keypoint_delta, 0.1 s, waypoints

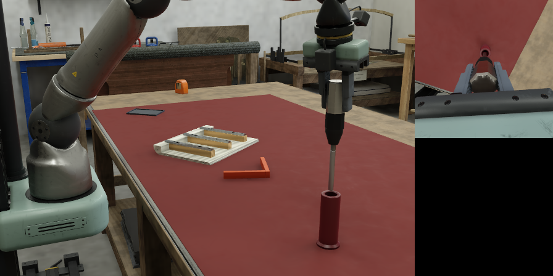R 245 196 912, 12 98 13, 73 0 -69, 33. Base. Camera 496, 0 28 96, 100 2 0

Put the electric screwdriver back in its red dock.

R500540500524500477476500523 B500500500
